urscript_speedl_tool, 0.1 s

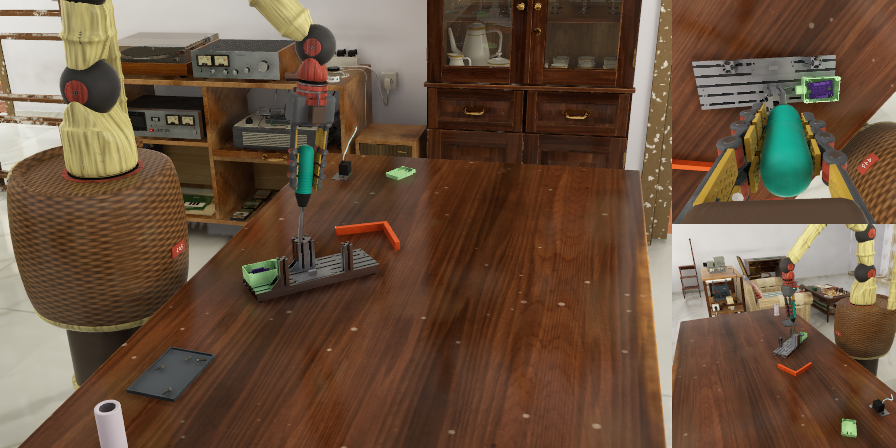R -91 575 1604, -13 99 -7, -90 -15 -41, 36. Base. Camera 809, -2 39 92, 100 4 0

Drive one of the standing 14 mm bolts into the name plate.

speedl(in_tool([0.010, 0.067, 0.000, 0.40, -0.06, -0.01]), a=5)
rq_move(255)
set_base([0.000, 0.000, 0.00])
